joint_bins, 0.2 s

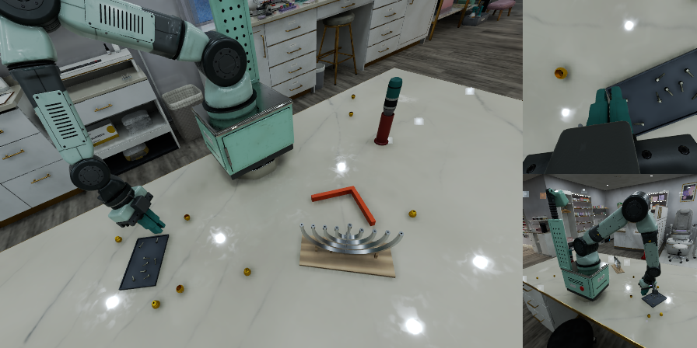R joints 94 53 19 119 -5 21 -123, 123 -375 816, 19 22 -96, 74 -67 0, 6. Camera 637 -253 1330, -67 29 -68, 51 84 -15

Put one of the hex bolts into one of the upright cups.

90 114 99 153 141 91 167 18
